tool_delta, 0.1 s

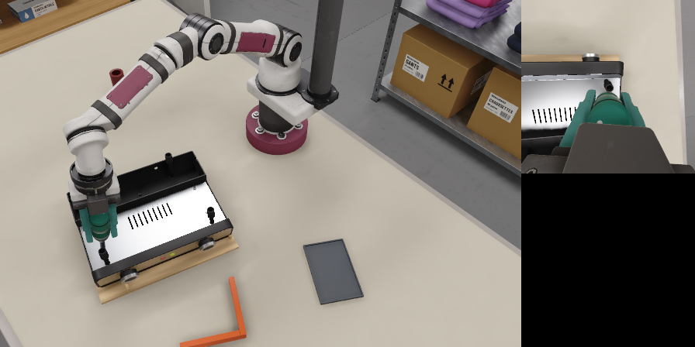R -298 800 528, -11 99 -11, -92 -14 -36, 34. Camera 970, 1 76 65, 100 -1 0

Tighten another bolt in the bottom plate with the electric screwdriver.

R498500500500500500466
